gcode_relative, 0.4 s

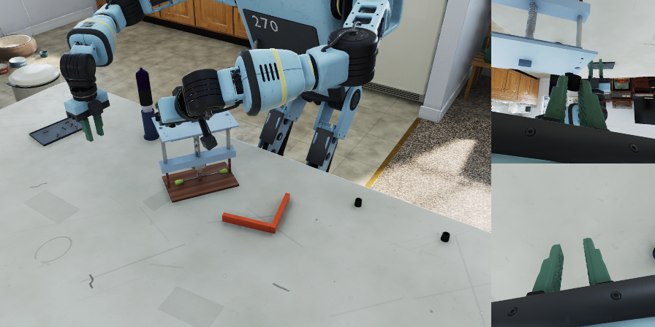R 601 -280 61, 0 0 -100, -100 -8 0, 27. L 594 78 237, -20 -73 -65, 92 -36 12, 15. Base. Camera 1160 797 762, -61 -54 -58, -66 75 -1

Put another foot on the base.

T2 G91 G1 X7.0 Y-12.7 Z-5.7 A2.3 B5.0 C1.9 S0.0
